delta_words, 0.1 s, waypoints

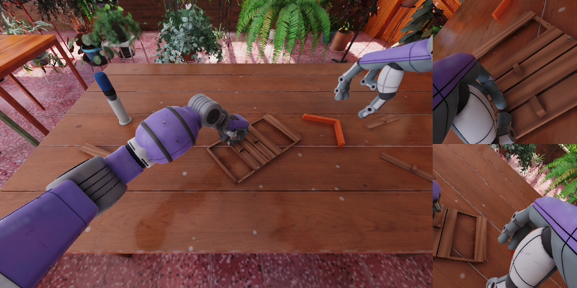R 296 225 305, 0 100 0, -22 0 98, 48, tips 15 15 124, 24 78 125, 6 78 125, -10 40 66. L 74 467 403, 5 100 4, -81 7 -58, 0, tips 17 -36 107, 18 -58 108, 7 -43 74, -10 -40 66. Base. Head -1 50. Camera 478, 0 77 64, 100 0 0

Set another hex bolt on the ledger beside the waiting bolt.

R right 0 close 1t500500500i500500500r500500500 L right 1 ccw 1t500499500i500500500m500500500r500500499 B500500500 E499500
